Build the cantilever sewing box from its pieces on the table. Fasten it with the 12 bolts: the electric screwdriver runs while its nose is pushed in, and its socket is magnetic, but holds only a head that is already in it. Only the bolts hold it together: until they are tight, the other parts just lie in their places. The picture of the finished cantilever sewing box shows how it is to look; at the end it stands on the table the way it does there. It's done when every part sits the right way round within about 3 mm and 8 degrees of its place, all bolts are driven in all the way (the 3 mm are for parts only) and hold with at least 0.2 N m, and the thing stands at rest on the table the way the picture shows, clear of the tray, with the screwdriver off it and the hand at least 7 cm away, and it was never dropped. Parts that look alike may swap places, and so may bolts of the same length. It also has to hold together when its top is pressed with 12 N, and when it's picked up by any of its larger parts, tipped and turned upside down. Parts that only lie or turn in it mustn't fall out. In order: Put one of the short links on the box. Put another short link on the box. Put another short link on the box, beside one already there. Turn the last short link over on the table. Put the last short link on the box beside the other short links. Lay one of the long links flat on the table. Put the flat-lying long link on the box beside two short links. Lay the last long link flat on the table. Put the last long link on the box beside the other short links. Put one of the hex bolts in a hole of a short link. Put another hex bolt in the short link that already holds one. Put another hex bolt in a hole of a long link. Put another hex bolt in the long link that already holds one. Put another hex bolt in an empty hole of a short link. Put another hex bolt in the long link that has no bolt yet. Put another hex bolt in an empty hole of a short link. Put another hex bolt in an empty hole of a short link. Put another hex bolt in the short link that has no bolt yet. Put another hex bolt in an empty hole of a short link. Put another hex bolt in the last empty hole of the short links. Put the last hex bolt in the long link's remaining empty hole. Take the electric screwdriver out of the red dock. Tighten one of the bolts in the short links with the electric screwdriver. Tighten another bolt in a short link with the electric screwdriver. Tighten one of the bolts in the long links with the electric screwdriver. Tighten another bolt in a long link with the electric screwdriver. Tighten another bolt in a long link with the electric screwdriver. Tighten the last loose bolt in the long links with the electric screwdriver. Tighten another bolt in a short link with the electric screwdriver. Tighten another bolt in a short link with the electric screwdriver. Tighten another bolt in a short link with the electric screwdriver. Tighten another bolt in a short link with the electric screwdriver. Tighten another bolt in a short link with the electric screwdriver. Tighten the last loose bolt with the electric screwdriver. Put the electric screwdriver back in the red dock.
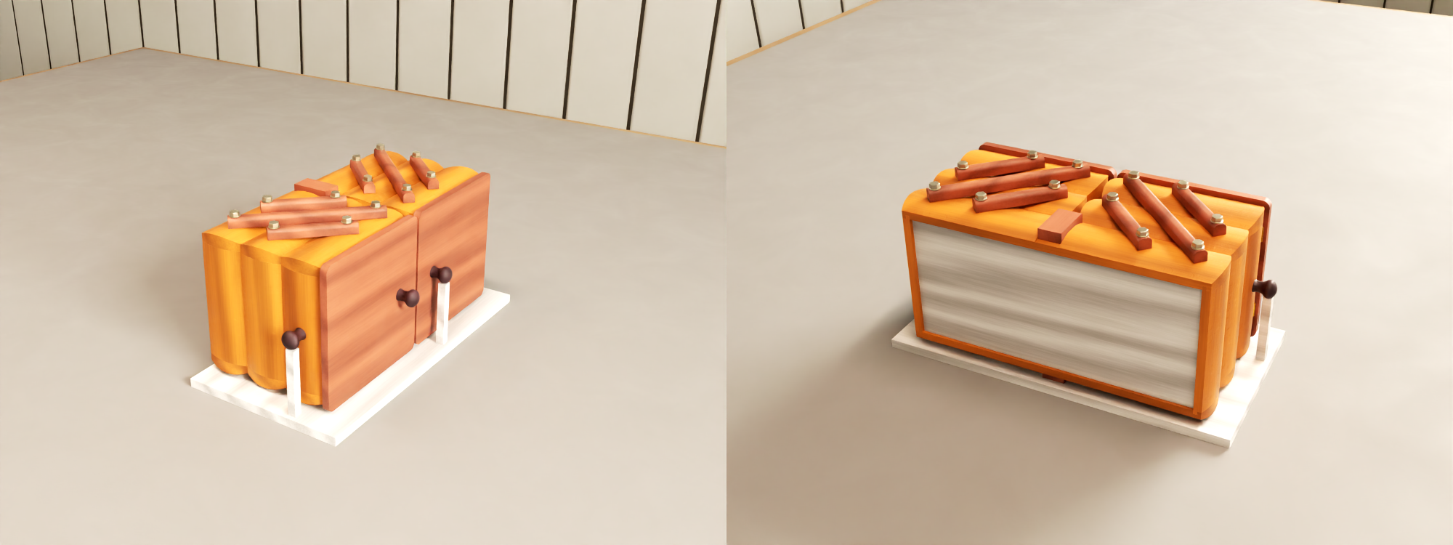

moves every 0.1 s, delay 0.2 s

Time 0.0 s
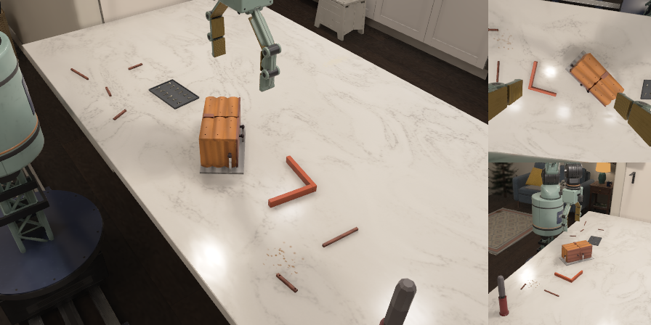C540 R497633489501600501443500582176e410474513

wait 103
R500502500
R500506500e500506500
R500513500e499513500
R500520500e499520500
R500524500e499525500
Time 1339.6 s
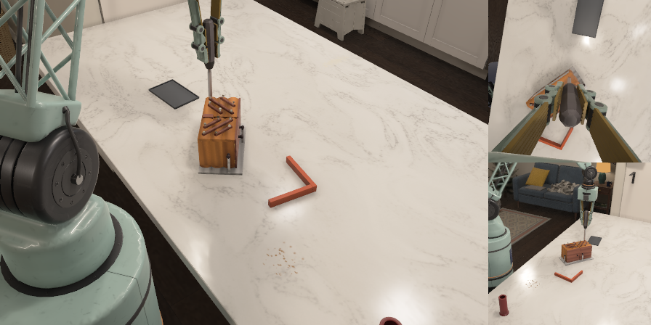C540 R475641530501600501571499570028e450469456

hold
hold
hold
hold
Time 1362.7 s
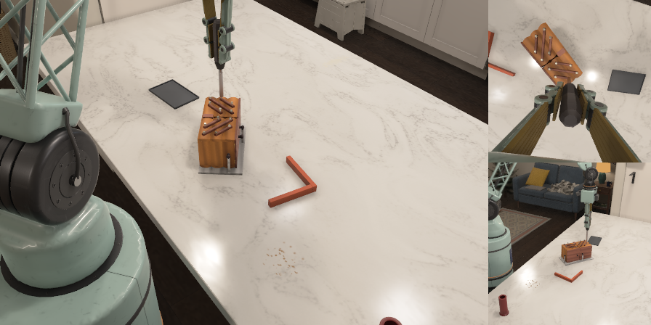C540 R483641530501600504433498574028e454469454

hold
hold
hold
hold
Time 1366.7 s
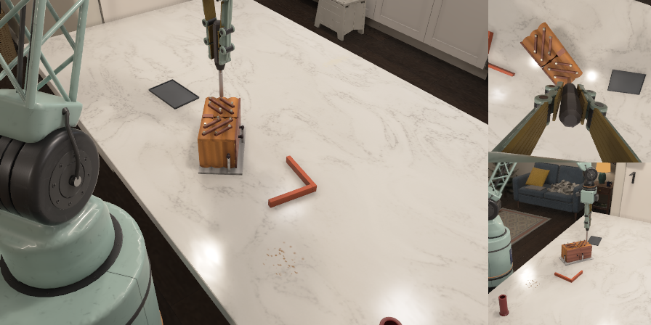C540 R483642529501600504433497574028e454469455

R500505499
hold
hold
hold
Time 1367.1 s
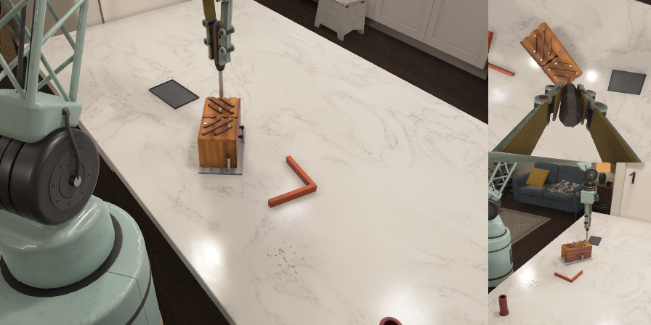C540 R483642529501600504433497574028e454469455

hold
hold
hold
hold
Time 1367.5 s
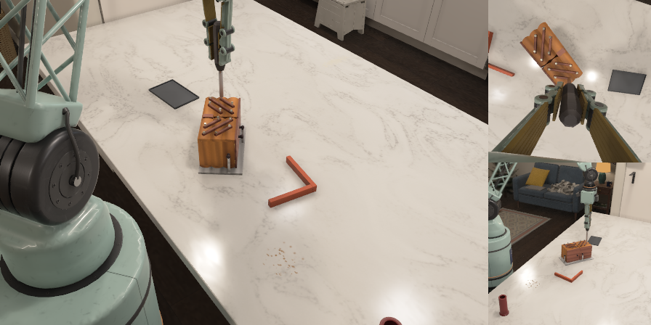C540 R483642529501600504433497574028e454469455

hold
hold
hold
hold
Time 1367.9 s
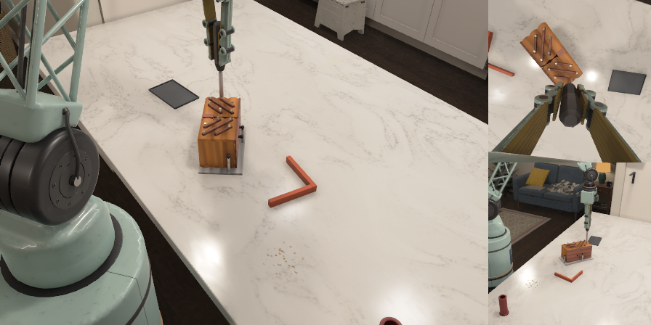C540 R483642529501600504433497574028e454469455

hold
hold
hold
hold
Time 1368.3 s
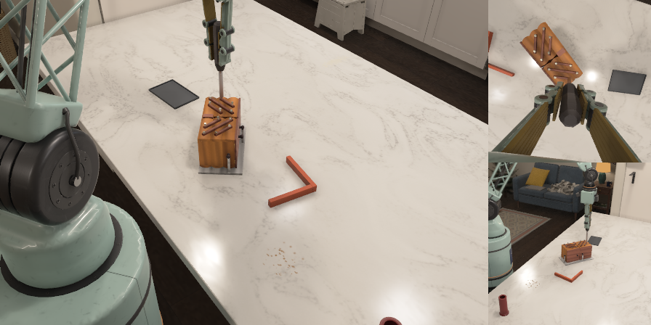C540 R483642529501600504433497574028e454469455

hold
hold
hold
hold
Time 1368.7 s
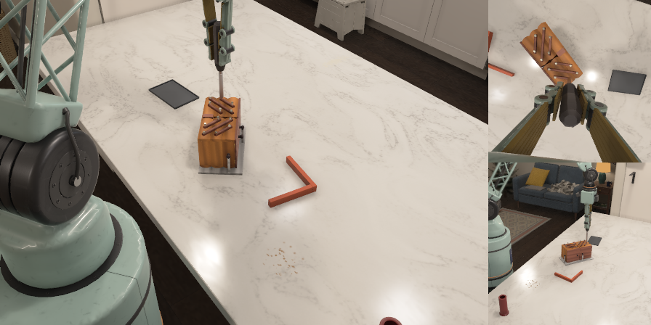C540 R483642529501600504433497574028e454469455

hold
hold
hold
hold
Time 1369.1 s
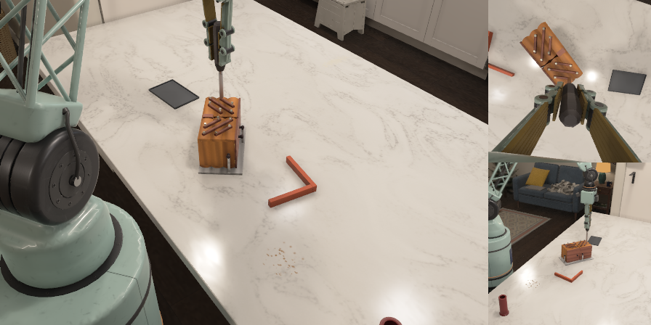C540 R483642529501600504433497574028e454469455

hold
hold
hold
hold
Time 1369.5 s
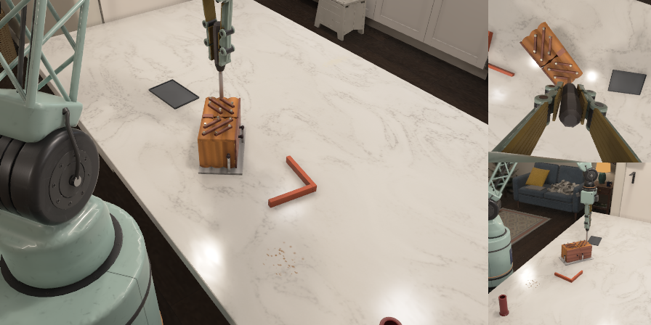C540 R483642529501600504433497574028e454469455

hold
hold
hold
hold
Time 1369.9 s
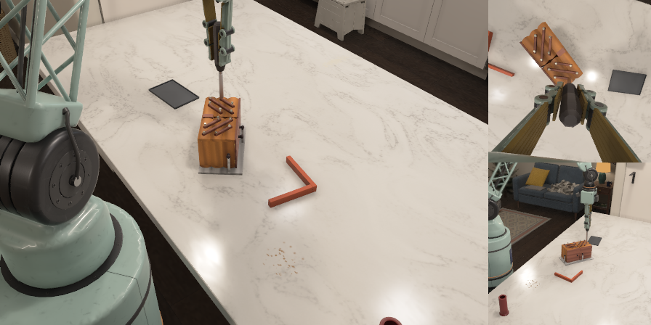C540 R483642529501600504433497574028e454469455

hold
hold
hold
hold
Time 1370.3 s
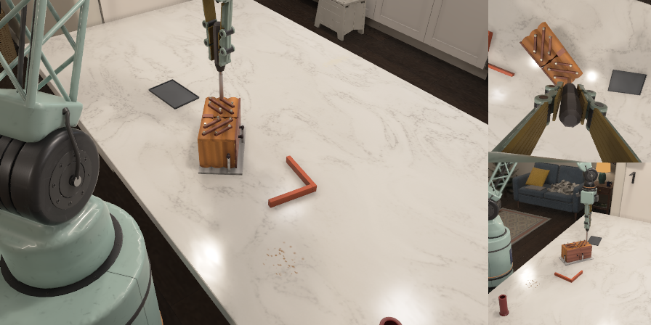C540 R483643529501600504433497574028e454470455

hold
hold
hold
hold
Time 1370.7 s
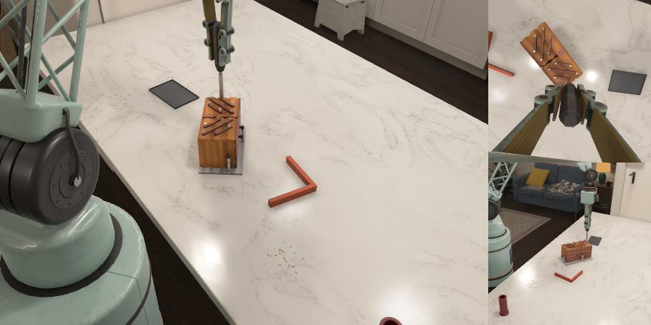C540 R483643529501600504433497574028e454470455

hold
hold
hold
hold
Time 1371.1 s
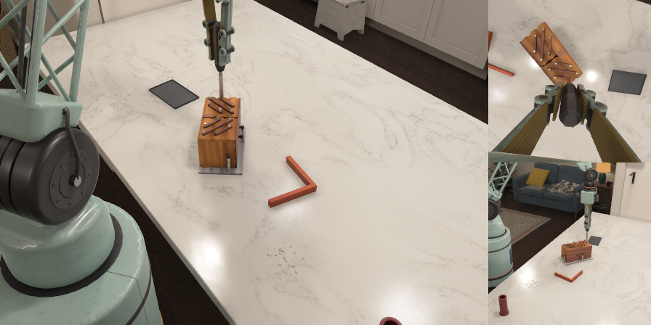C540 R483643529501600504433497574028e454470455

hold
hold
hold
hold
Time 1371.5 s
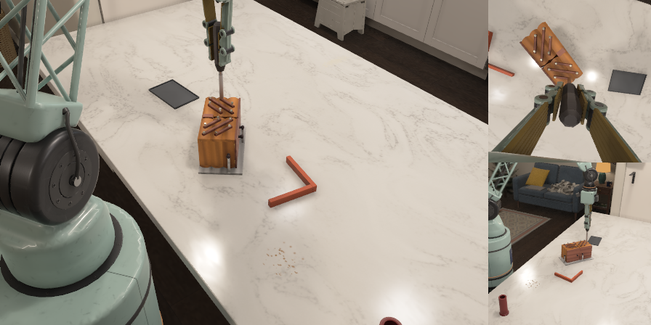C540 R483643529501600504433497574028e454470455

hold
hold
hold
hold
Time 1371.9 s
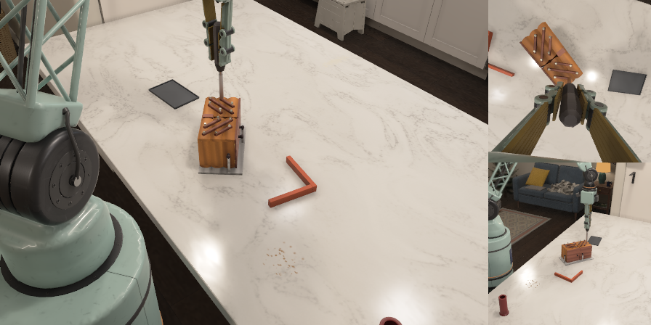C540 R483643529501600504433497574028e454470455

hold
hold
hold
hold
hold
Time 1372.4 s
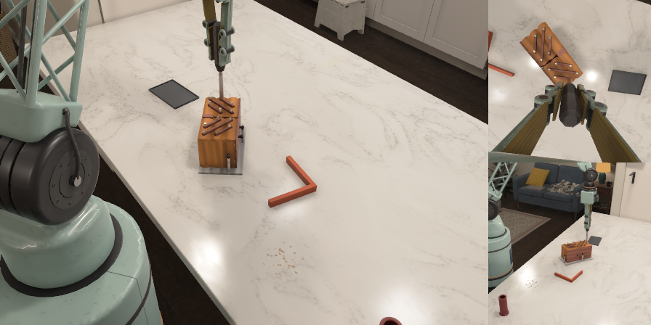C540 R483643529501600504433497574028e454470455

hold
hold
hold
hold
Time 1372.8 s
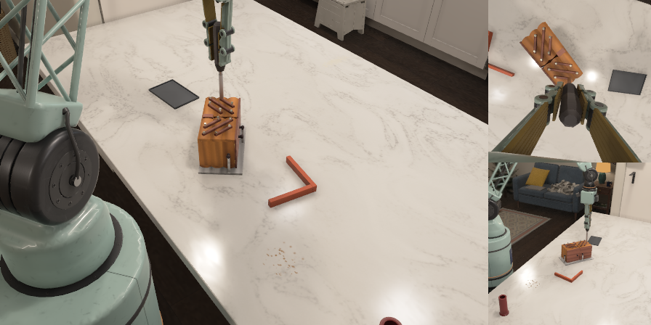C540 R483643529501600504433497574028e454470455

hold
hold
hold
hold
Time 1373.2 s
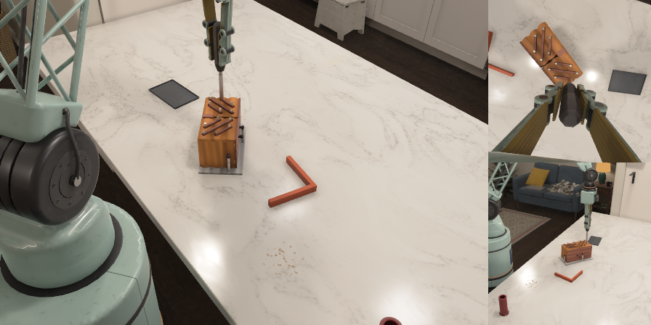C540 R483643529501600504433497574028e454470455

hold
hold
hold
hold
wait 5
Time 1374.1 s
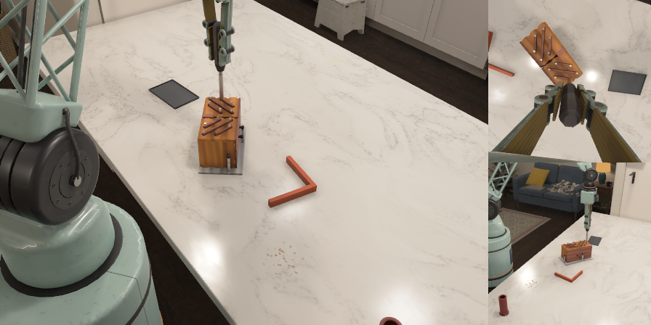C540 R483643529501600504433497574028e454470455

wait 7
R500503500
hold
R500504500
hold
hold
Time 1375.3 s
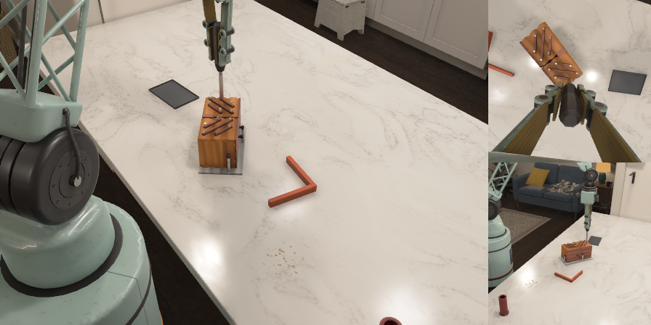C540 R483643530501600504433497574028e454470456

R500503499
hold
hold
R500503500
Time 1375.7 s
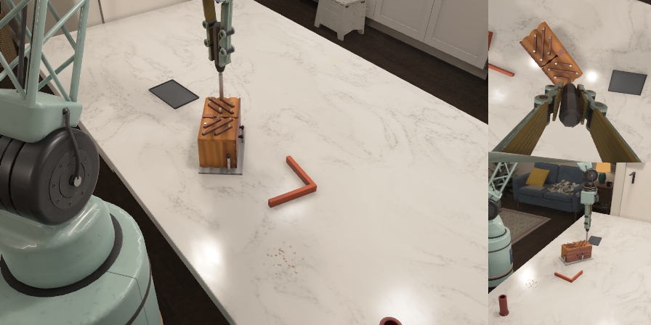C540 R483643530501600504433497574028e454470456

R499504500
hold
hold
R500503499
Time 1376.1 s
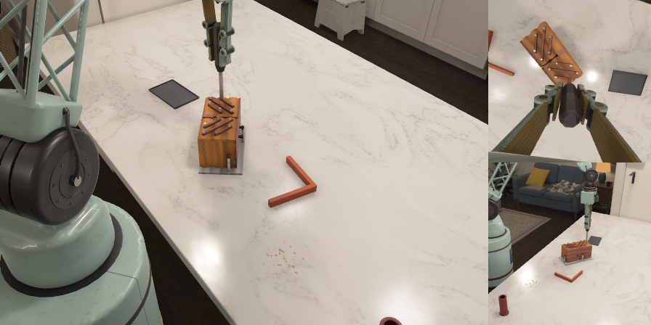C540 R483643530501600504433498574029e454470456

hold
hold
hold
hold
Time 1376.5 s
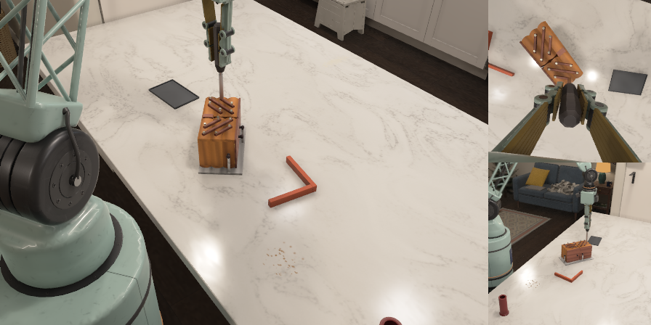C540 R483643529501600504433497574029e454470456

hold
hold
hold
hold
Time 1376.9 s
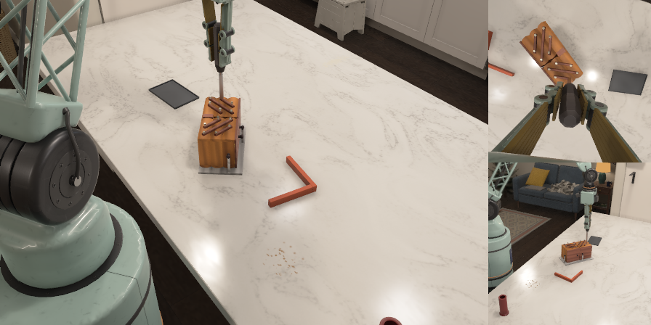C540 R483643529501600504433498574029e454470456

hold
hold
hold
hold
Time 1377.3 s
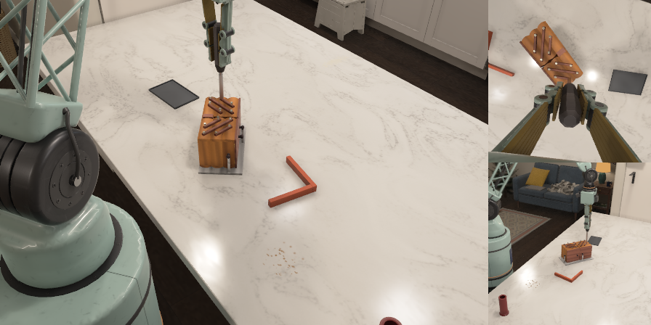C540 R483643529501600504433498574029e454470456

hold
hold
hold
hold
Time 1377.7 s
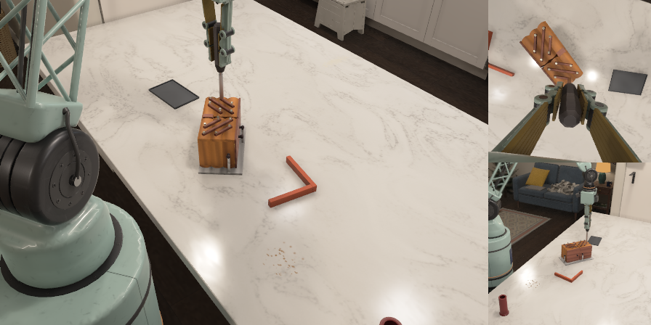C540 R483643529501600504433498574029e454470456

hold
hold
hold
hold
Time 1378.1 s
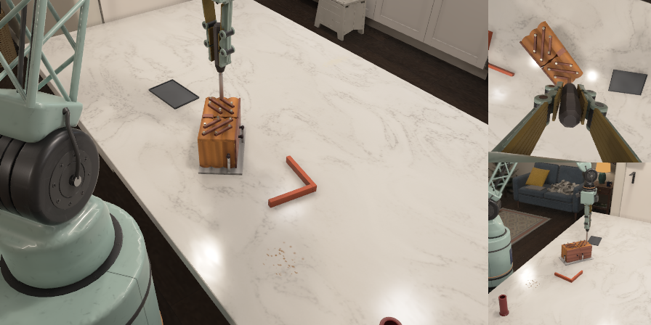C540 R483643529501600504433498574029e454470456

hold
hold
hold
hold
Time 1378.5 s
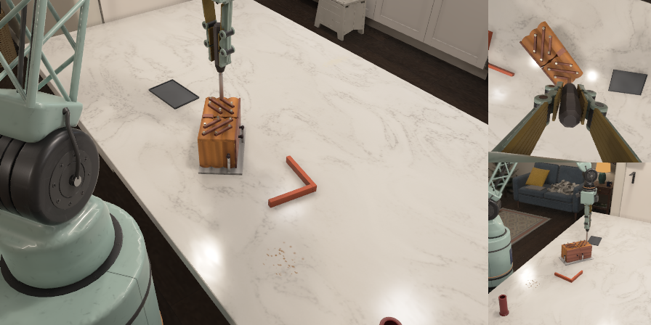C540 R483643529501600504433498574029e454470456

hold
hold
hold
hold
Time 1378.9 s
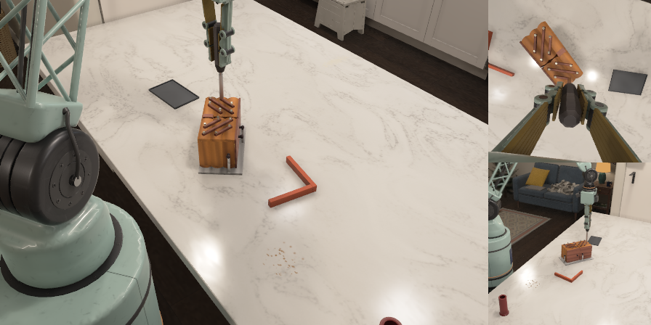C540 R483643529501600504433498574029e454470456

hold
hold
hold
hold
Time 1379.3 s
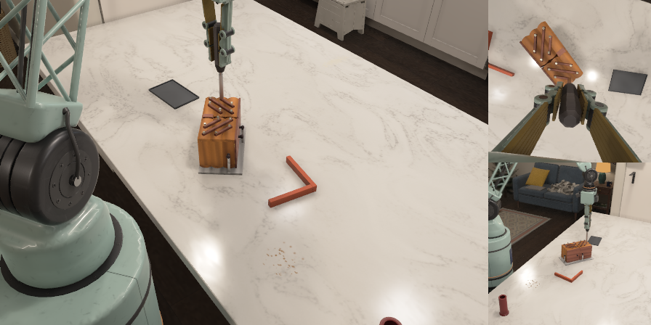C540 R483643529501600504433498574029e454470456

hold
hold
hold
hold
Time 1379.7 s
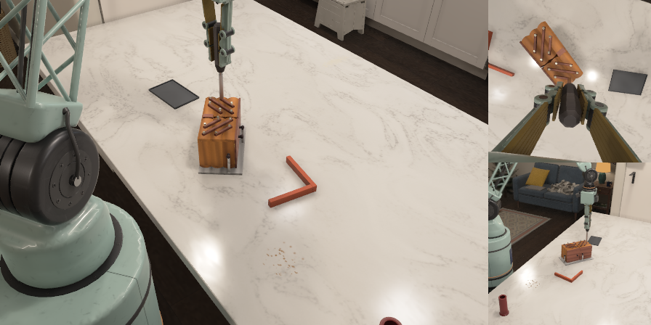C540 R483643529501600504433498574029e454470456

hold
hold
hold
hold
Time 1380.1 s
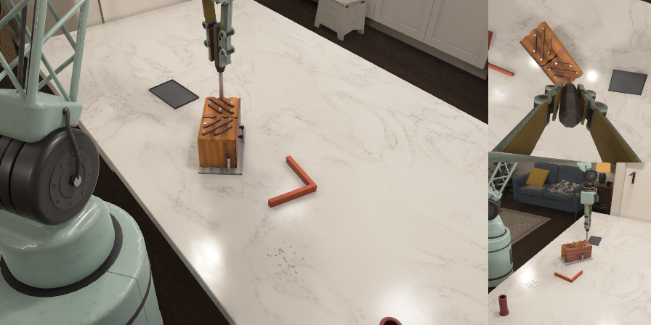C540 R483643529501600504433498574029e454470456

hold
hold
hold
hold
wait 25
